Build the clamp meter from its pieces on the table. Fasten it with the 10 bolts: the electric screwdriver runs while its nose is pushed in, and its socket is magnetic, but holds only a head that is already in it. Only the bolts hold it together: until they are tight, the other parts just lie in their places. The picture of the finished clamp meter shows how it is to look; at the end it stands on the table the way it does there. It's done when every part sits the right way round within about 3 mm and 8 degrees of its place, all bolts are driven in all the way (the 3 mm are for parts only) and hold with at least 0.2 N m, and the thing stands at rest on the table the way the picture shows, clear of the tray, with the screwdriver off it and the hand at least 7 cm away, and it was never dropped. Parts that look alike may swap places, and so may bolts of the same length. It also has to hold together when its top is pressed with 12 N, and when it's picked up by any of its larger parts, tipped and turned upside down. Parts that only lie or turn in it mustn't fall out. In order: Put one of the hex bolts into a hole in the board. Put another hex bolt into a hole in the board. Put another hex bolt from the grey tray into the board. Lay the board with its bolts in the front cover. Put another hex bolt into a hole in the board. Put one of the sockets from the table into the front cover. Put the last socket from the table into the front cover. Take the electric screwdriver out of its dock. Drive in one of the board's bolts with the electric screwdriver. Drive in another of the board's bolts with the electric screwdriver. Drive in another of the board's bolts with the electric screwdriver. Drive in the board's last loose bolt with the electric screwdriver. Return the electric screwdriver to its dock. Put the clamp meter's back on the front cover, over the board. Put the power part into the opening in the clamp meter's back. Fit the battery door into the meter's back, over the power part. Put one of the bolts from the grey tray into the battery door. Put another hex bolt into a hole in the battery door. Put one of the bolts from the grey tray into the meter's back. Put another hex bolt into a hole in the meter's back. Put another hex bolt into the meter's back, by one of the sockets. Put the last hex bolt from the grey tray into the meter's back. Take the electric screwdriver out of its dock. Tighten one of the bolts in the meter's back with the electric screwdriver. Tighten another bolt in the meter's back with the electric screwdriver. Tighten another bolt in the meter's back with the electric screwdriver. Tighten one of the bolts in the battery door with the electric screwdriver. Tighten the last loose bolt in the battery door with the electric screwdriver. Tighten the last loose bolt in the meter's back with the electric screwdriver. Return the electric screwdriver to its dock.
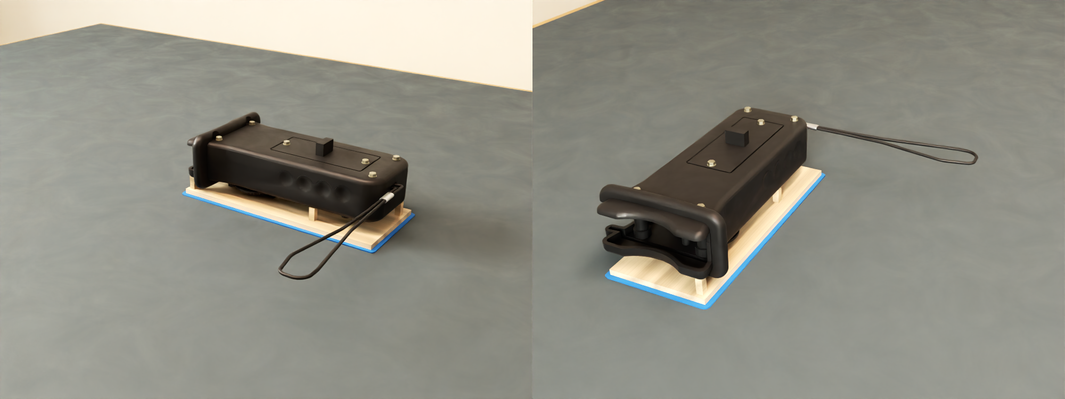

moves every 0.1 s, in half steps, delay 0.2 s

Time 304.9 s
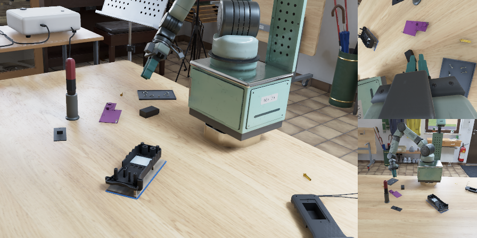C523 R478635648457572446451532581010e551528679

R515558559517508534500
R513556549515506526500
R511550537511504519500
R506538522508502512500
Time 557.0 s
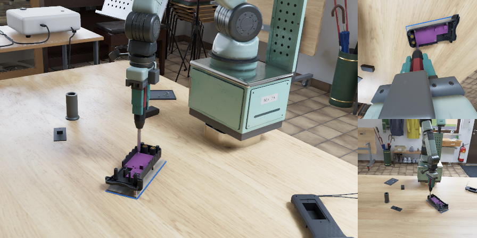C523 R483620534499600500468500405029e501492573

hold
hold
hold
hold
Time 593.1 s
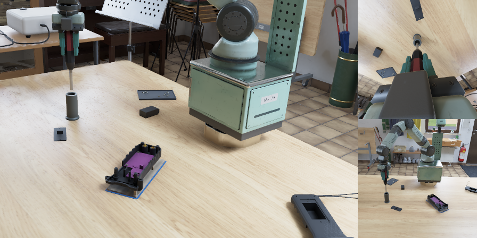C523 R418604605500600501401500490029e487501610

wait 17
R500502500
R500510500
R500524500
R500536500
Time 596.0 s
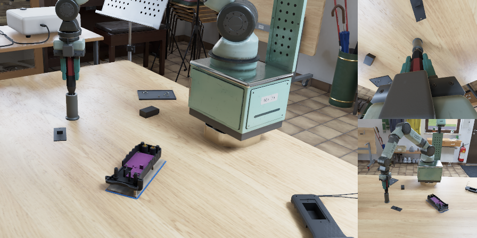C523 R418625604500600501401500490029e478512611

hold
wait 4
R500502500
R500506500
R498508501
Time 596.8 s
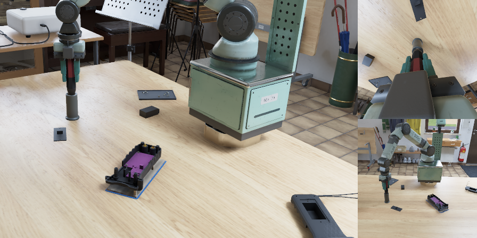C523 R418626604500600501401500490029e478512611

R498510501
R500510500
R501506497
R500498500
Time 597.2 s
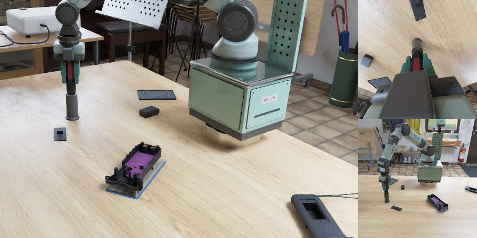C523 R418628605500600501401500490029e477513611

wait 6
R500498500500500500516
R500500500
hold
hold
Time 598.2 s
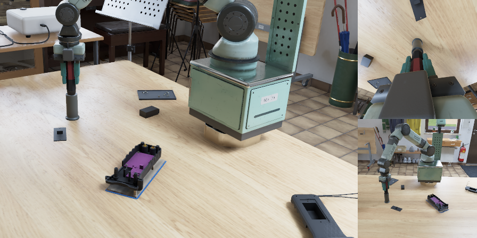C523 R418628605500600501401500490034e477513611

R502500499
hold
hold
hold
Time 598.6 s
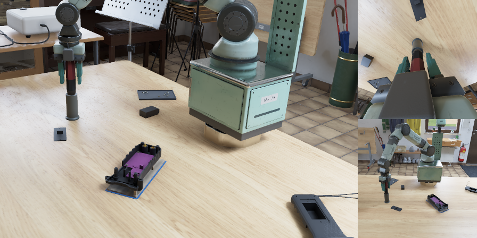C523 R418628605500600501401500490045e477513611

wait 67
R500498500
R500488500
R500472500
R500454500
R501438502
R500420500
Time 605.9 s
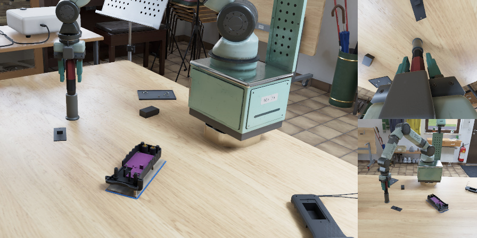C523 R418624605500600501401500490045e479510611

R499410498
R502414495
R507428488
R516446472
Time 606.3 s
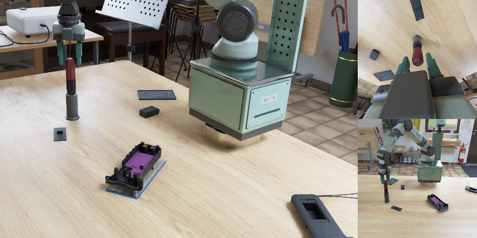C523 R418607605499600501401499490045e487501610

R522462454500500500504
R529474437
R535480421500500500513
R543482406
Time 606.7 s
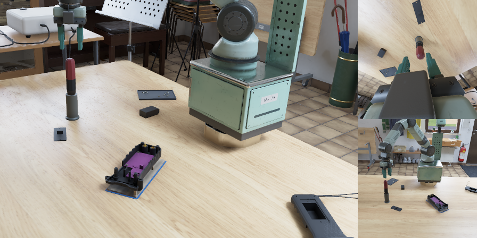C523 R422596597499600501401499490049e493495605

R550480400499500498515
R555476402
R558474408500500500512
R558476412
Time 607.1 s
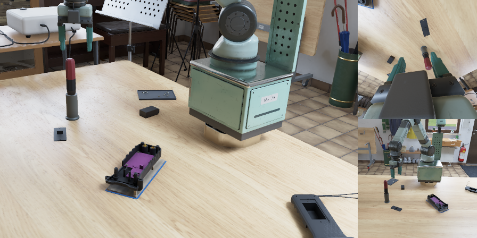C523 R433591574500600501401500490077e499489596

R559480411
R564486416499500498500
R572490414
R575494415
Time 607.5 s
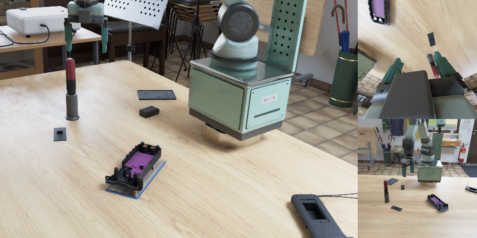C523 R444587557499600501401499490087e507485589

R575500417500500500505
R575502421
R577502425
R582500422
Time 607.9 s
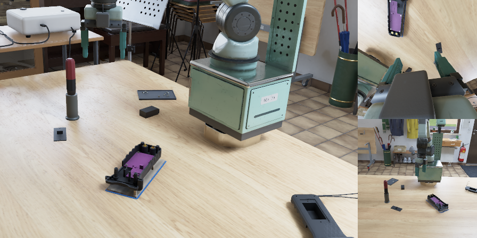C523 R460586539499600501401499490092e514483582

R583500424
R585498428
R587498431
R589498431
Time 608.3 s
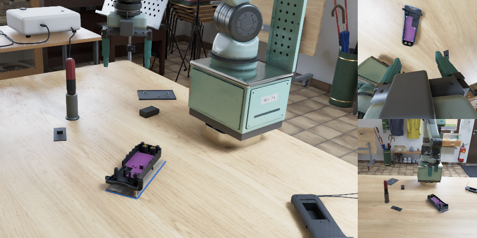C523 R480586521499600501400499490092e519482576

R591498431
R592500438
R594500441
R594500441
